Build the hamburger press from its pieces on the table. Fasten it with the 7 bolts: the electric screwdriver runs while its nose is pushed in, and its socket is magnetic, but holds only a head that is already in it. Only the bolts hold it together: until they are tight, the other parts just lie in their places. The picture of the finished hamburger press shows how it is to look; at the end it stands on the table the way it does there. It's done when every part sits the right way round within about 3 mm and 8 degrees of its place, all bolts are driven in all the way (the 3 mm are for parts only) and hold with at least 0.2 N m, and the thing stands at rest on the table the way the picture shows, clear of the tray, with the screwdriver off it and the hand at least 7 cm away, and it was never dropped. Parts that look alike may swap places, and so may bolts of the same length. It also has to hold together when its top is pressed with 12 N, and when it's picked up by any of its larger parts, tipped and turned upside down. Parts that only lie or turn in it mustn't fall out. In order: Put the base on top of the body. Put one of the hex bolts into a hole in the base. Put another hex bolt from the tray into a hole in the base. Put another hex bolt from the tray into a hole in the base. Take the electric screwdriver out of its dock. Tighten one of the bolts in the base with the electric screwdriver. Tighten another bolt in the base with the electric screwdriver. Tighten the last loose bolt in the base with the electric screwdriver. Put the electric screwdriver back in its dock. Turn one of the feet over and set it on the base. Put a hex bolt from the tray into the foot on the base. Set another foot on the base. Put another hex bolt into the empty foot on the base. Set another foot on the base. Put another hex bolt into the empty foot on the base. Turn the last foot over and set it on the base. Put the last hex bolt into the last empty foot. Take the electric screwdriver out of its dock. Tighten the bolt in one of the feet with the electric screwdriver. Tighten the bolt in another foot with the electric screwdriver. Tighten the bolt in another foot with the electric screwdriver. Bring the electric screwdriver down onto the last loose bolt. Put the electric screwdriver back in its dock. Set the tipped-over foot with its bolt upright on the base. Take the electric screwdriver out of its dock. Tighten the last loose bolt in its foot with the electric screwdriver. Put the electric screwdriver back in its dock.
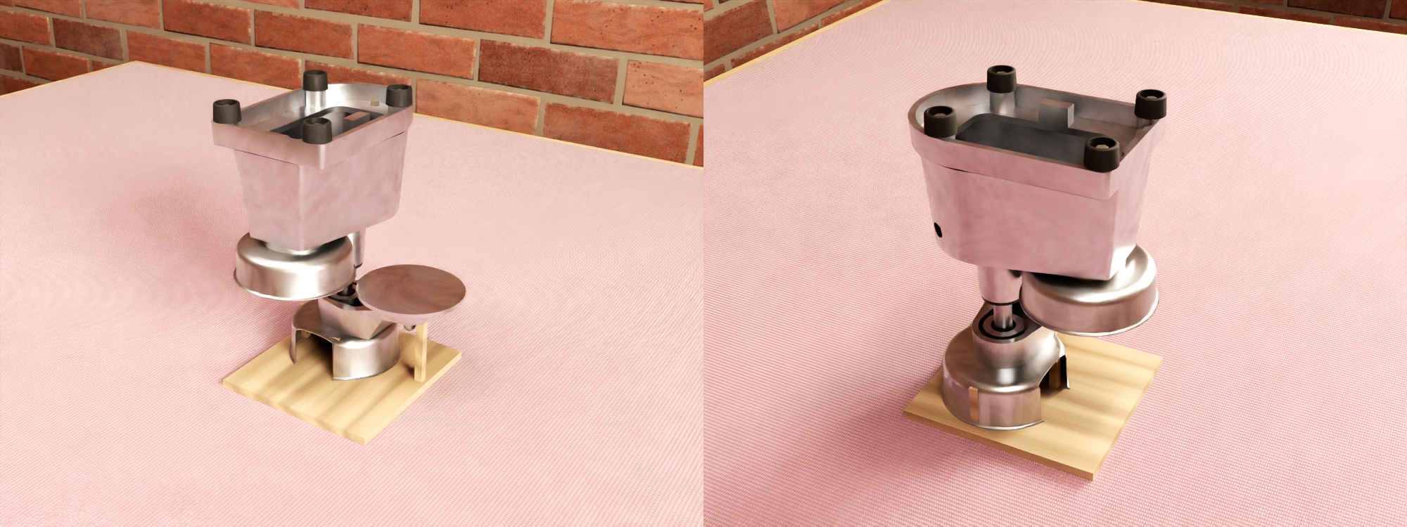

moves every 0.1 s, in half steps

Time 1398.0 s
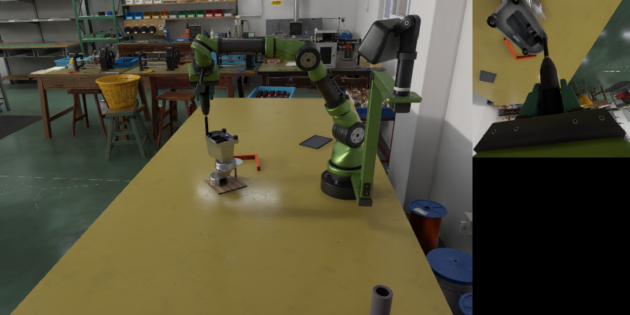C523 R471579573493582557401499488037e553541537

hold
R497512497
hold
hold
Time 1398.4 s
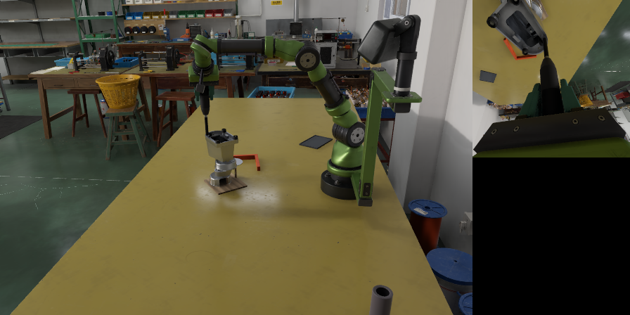C523 R471579573493582557401499489037e553542537

R500510497
R500512497
hold
hold
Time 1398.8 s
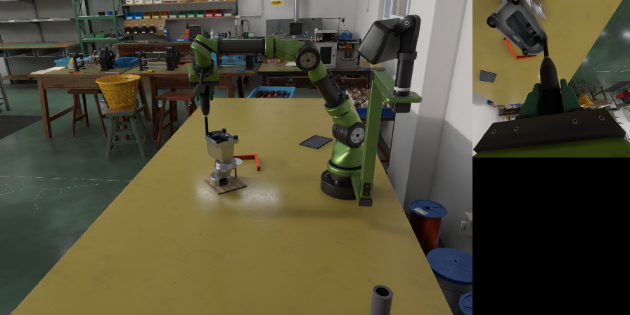C523 R471579573493582557401499488037e553542537

hold
hold
hold
hold
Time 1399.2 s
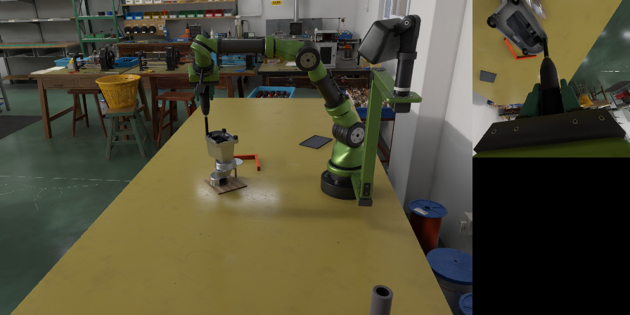C523 R471579573493582557401499488037e553542537

hold
hold
R499514498
hold
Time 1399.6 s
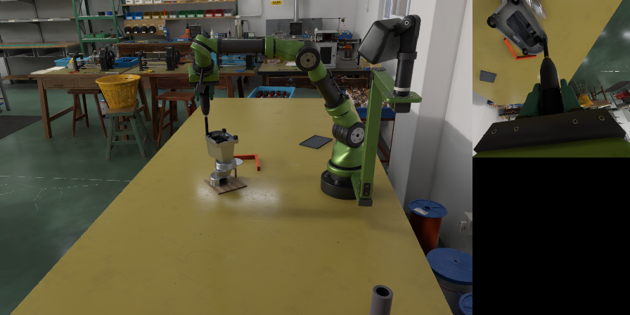C523 R471579573493582557401499488037e553542537

hold
hold
hold
hold
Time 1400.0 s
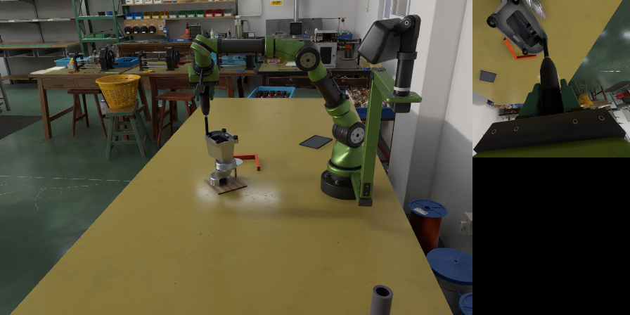C523 R471579573493582557401499488037e553542537

hold
hold
hold
hold
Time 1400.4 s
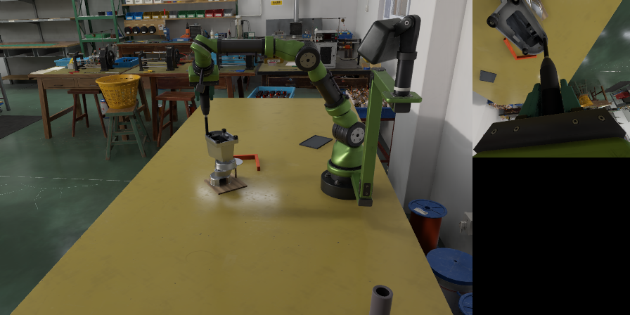C523 R471579573493582557401499488037e553542537

R500512497
hold
hold
hold
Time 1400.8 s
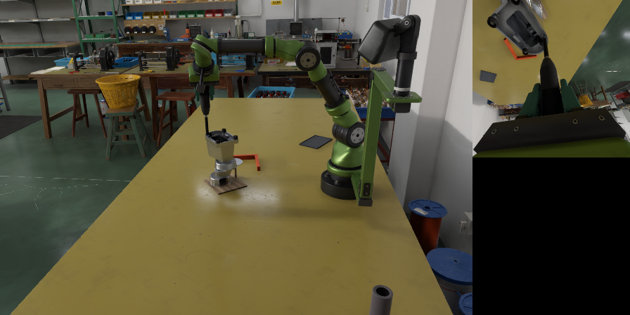C523 R471579573493582557401499488037e553541537

hold
hold
hold
hold
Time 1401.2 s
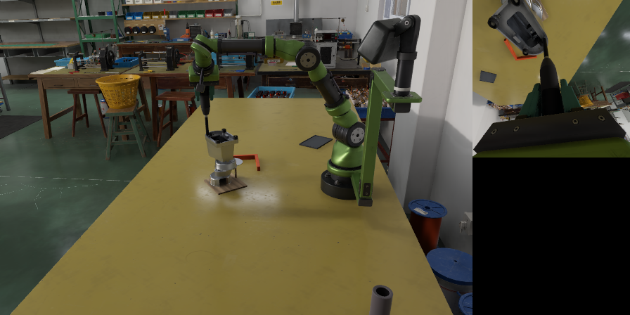C523 R471579572493582557401499488037e553541537

hold
hold
hold
hold
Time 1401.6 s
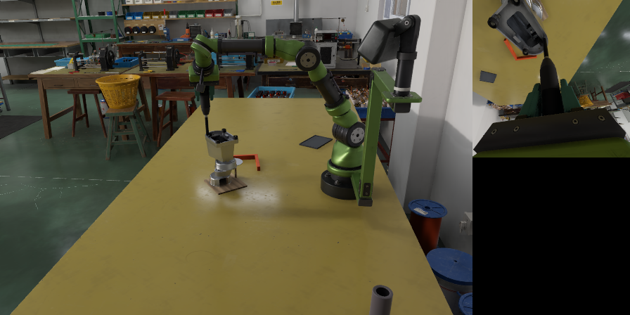C523 R471579572493582557401499488037e553541537

hold
hold
R499514498
hold
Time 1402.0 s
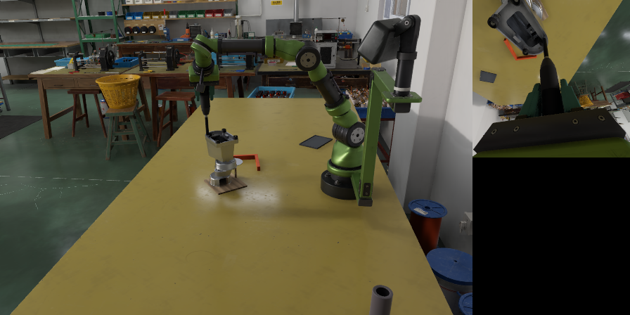C523 R471579572493582557401499488037e553541537

hold
hold
hold
hold
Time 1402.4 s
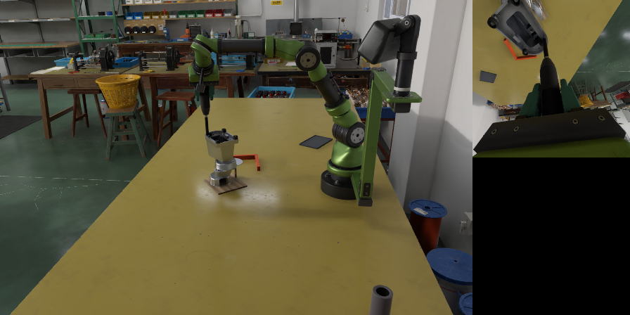C523 R471579572493582557401499488037e553541537

hold
hold
hold
hold
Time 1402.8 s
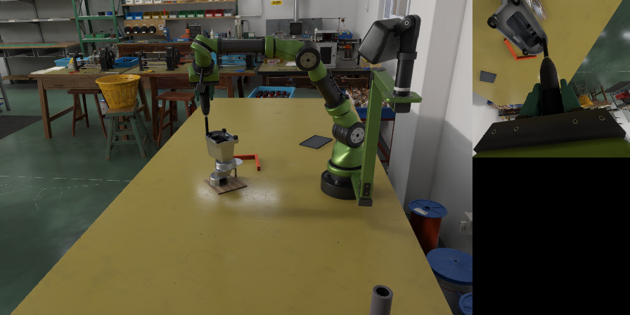C523 R471579572493582557401499488037e553541537

hold
hold
hold
hold
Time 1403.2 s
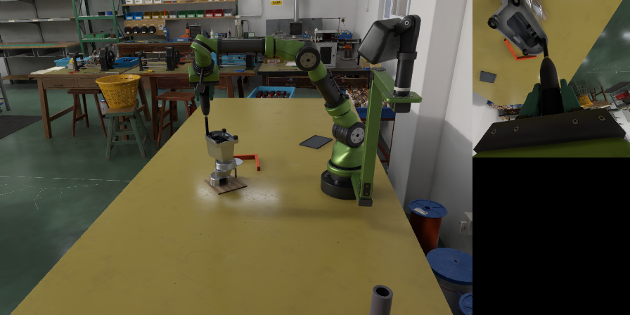C523 R471579572492582557401499488037e553541537

hold
hold
hold
hold
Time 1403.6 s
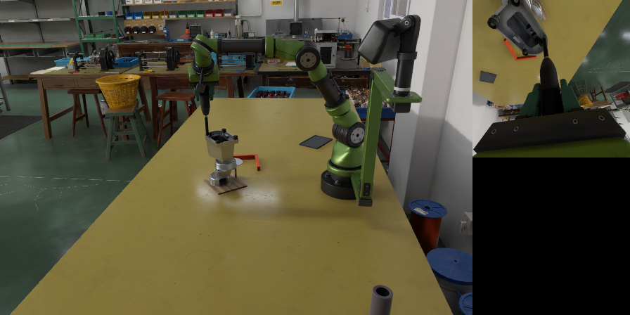C523 R471579572492582557401499488037e553541537

hold
hold
hold
hold
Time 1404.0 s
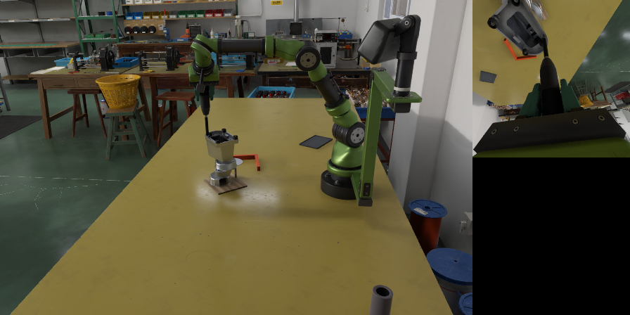C523 R471579572492582557401499488037e553541537

hold
hold
hold
hold
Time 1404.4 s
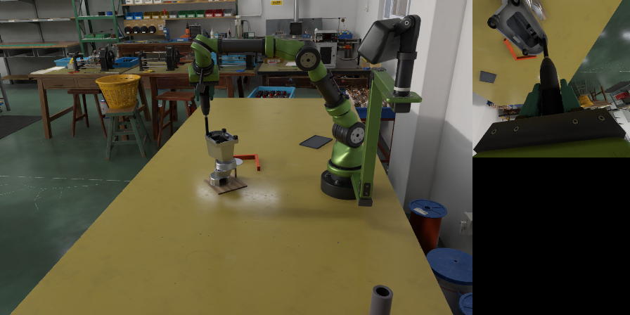C523 R471579572492582557401499488037e553541537

R500512500
hold
hold
hold
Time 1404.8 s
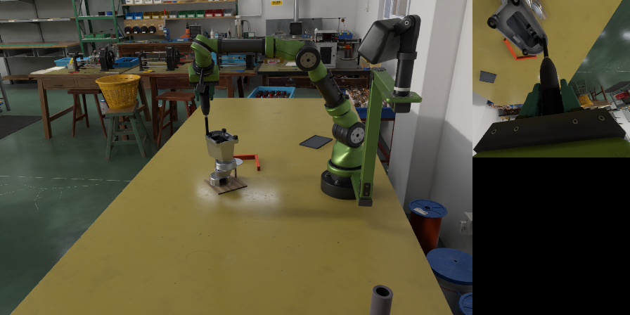C523 R471579572492582557401499488037e553541537

R500514500
hold
hold
hold
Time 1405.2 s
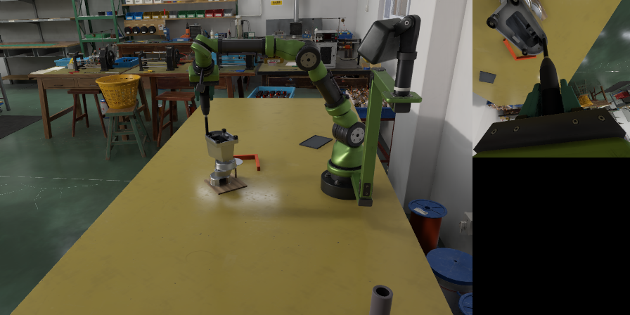C523 R471579573492582557401498488037e553541537

hold
hold
hold
hold
